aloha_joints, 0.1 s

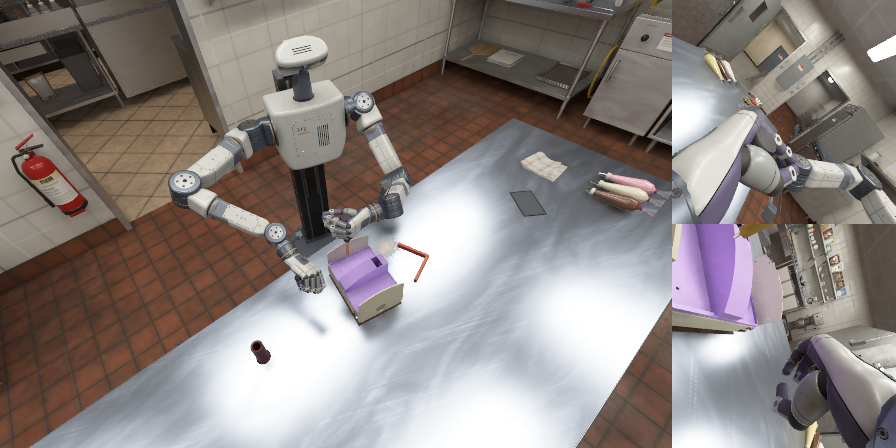R joints 95 53 -115 104 19 -31 46, 664 -220 148, 56 -20 -80, 65 71 27, 4, tips 17 33 107, 18 60 108, 6 43 74, -10 40 66, -22 39 59. L joints 48 11 -34 86 104 -51 35, 550 -111 342, -52 -85 4, -85 52 -4, 0, tips 17 -28 123, 21 -41 122, 5 -41 122, -10 -39 73, -22 -38 72. Torso joints 647. Base. Camera 1198 -280 1075, -63 20 -75, 37 93 -7
[0.831, 0.186, -0.599, 1.499, 1.823, -0.889, 0.616, 0.00, 0.017, -0.028, 0.123, 0.021, -0.041, 0.122, 0.005, -0.041, 0.122, -0.010, -0.039, 0.073, -0.022, -0.038, 0.072, 1.658, 0.917, -2.002, 1.813, 0.328, -0.546, 0.809, 0.04, 0.017, 0.033, 0.107, 0.018, 0.060, 0.108, 0.006, 0.043, 0.074, -0.010, 0.040, 0.066, -0.022, 0.039, 0.059, 0.647, 0.000, 0.000, 0.000]

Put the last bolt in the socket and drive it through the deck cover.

[0.826, 0.117, -0.606, 1.368, 1.904, -1.009, 0.455, 0.00, 0.017, -0.031, 0.123, 0.020, -0.037, 0.120, 0.005, -0.040, 0.122, -0.010, -0.040, 0.066, -0.022, -0.039, 0.060, 1.658, 0.919, -2.001, 1.815, 0.325, -0.547, 0.809, 0.04, 0.017, 0.033, 0.107, 0.018, 0.060, 0.108, 0.006, 0.043, 0.074, -0.010, 0.040, 0.066, -0.021, 0.039, 0.059, 0.648, 0.000, 0.000, 0.000]
